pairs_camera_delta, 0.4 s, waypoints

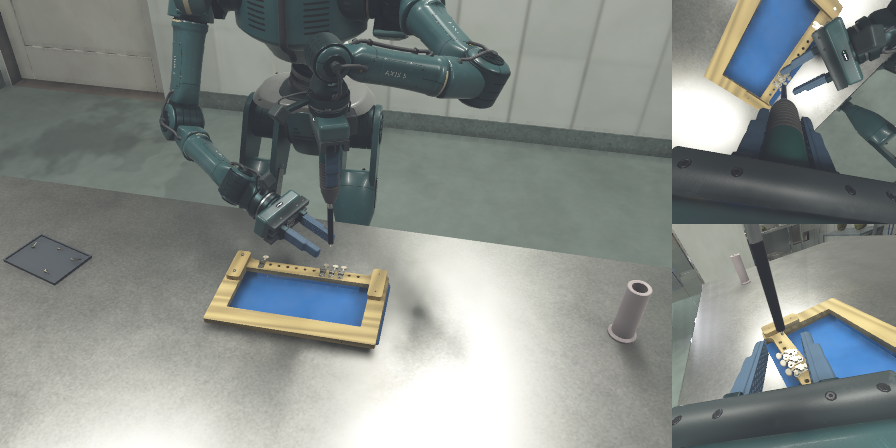R -28 37 1194, 80 54 -26, -55 50 -67, 40. L -11 -88 1082, 1 79 61, -19 -60 78, 35. Base. Camera 832, 0 -80 -61

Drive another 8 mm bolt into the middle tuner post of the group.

R: position x=-19 y=-8 z=+10 rotation rx=-0.1 ry=+0.1 rz=-0.2 grip=+5 | L: position x=+0 y=+14 z=+11 grip=-35 | base forward=+0 left=+0 turn_left=+0.0
